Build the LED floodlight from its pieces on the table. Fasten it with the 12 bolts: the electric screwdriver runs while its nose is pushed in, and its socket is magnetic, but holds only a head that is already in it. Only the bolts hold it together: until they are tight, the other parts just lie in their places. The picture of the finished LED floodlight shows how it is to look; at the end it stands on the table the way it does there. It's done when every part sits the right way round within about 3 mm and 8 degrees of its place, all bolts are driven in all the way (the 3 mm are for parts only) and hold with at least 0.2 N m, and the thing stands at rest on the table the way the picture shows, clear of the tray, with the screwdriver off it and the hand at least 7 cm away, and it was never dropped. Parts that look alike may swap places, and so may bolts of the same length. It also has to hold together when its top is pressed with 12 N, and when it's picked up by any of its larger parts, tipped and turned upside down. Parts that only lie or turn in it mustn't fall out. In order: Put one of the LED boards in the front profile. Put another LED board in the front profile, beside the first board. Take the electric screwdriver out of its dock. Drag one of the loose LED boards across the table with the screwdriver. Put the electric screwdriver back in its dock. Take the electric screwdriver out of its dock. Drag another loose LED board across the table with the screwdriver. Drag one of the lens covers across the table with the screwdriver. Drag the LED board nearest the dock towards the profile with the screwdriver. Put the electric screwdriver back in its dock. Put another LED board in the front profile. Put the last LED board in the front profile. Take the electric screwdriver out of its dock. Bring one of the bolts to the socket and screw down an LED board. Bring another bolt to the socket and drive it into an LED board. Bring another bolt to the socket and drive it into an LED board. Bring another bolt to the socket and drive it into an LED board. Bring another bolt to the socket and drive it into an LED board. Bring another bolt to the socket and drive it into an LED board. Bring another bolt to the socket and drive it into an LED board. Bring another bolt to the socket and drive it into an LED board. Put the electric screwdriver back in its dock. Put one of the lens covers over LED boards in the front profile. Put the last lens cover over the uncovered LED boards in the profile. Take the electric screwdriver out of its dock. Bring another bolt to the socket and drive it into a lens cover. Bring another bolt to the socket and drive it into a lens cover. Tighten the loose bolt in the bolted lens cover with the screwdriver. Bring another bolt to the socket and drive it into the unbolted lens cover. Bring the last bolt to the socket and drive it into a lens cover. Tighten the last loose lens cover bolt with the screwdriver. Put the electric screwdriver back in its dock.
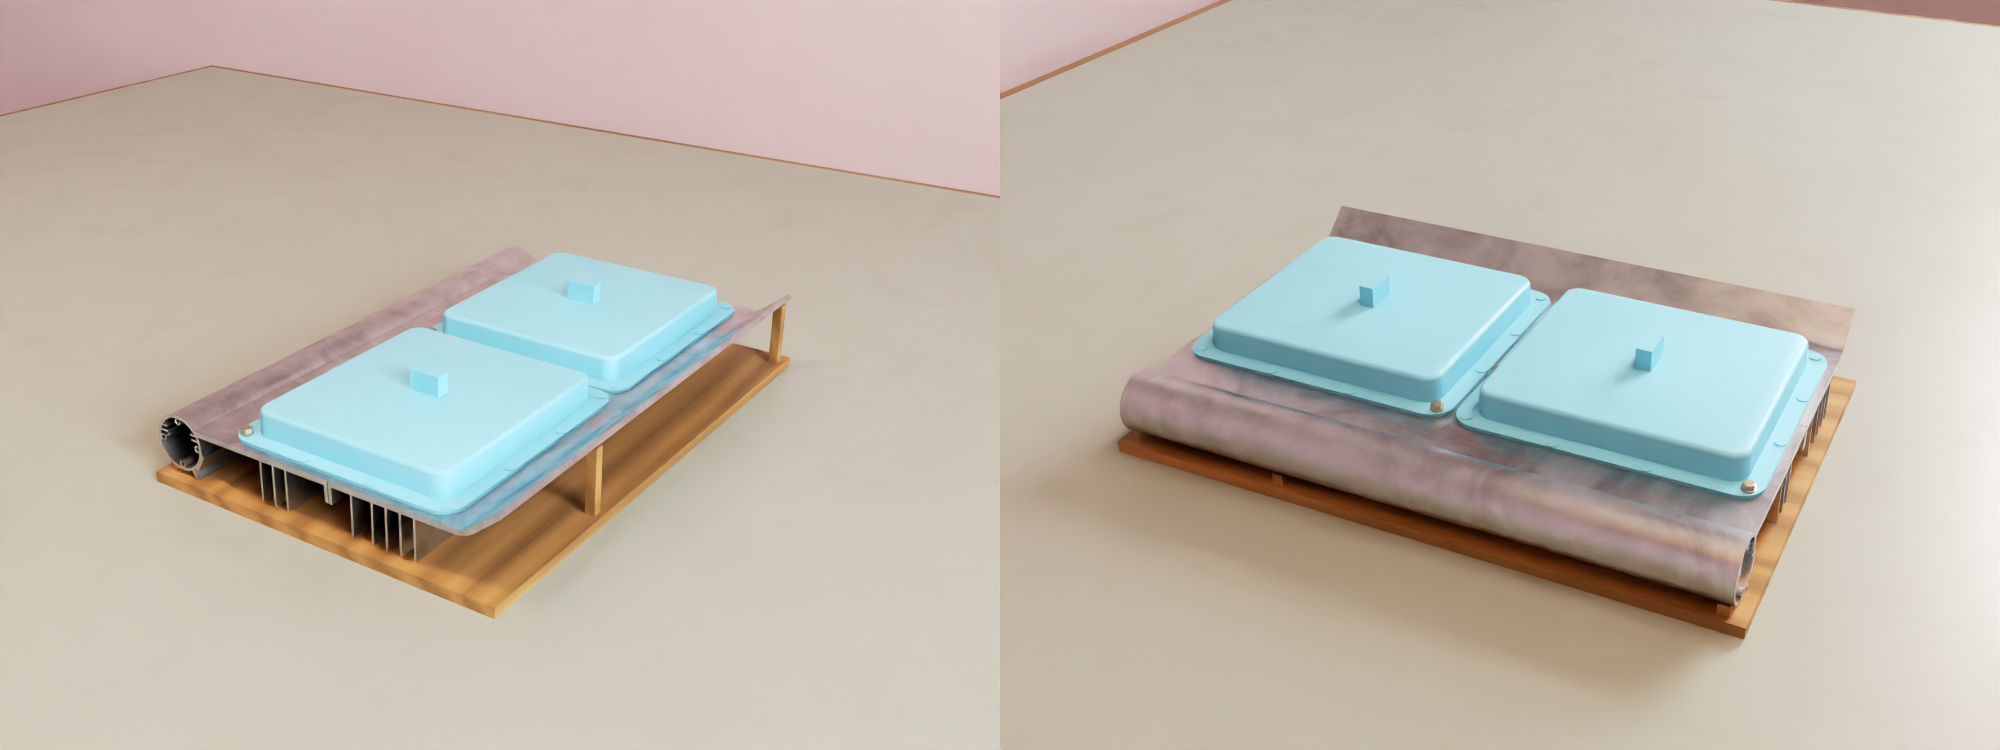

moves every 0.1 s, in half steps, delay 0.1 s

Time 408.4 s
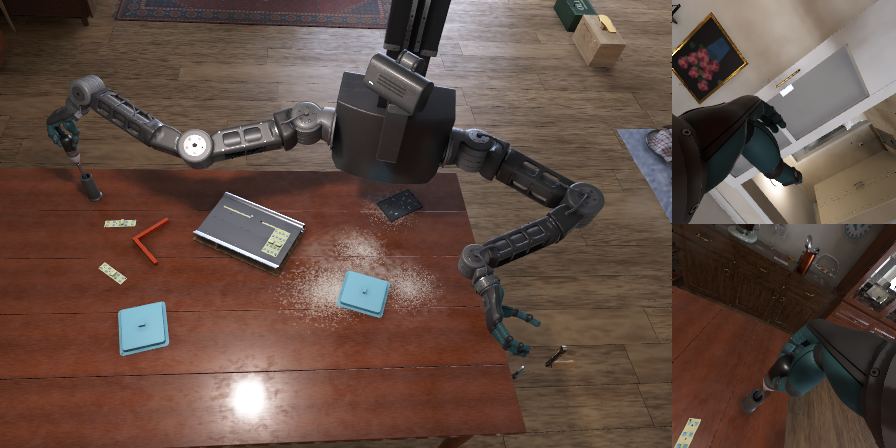C553 R317790527497599488401499511027t516527624i522568625m504570624r488566622e424763502 L640768369584500445555500584075t515498625i521408626m504408625r488408622e690751459

R501540502
R498544501
R497544499e503508496
R498542501
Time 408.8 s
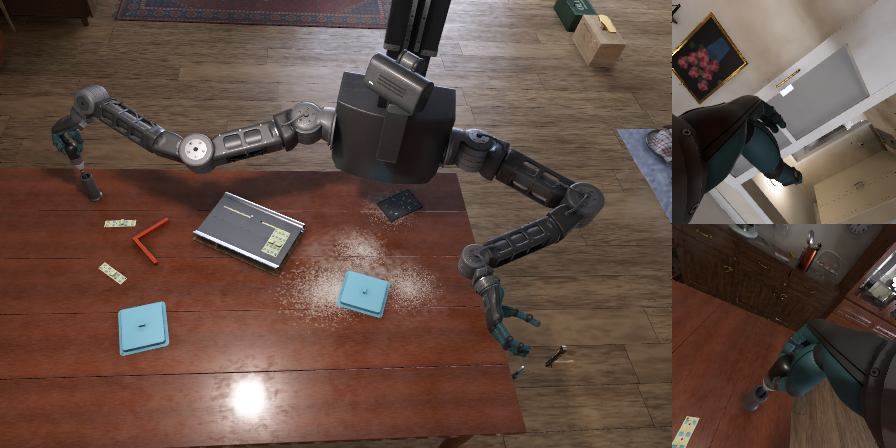C553 R317800528497599488401499511027t516527624i522568625m504570624r488566622e425766501 L640768369584500445555500584075t515498625i521408626m504408625r488408622e690751459

R498540501
R499538498
R499526498
hold
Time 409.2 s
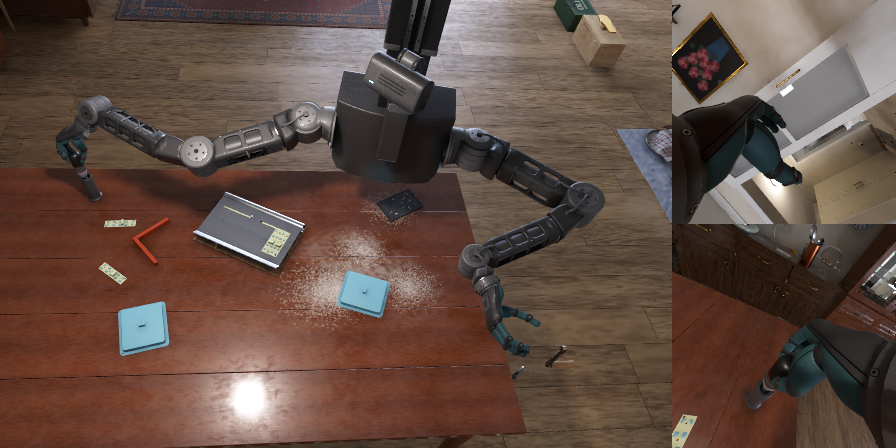C553 R317808527497599487401498511027t516527624i522568625m504570624r488566622e426769501 L640768369584500445555500584075t515498625i521408626m504408625r488408622e690751459

hold
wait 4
R502504499
R502508499
R502510499
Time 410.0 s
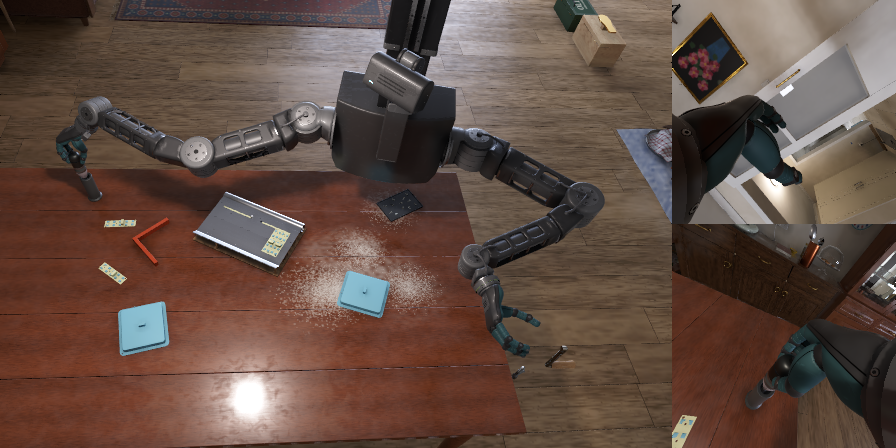C553 R317808528497599488401498511027t516527624i522568625m504570624r488566622e426769500 L639768369584500445555500584075t515498625i521408626m504408625r488408622e690751459

R502498499
hold
hold
hold
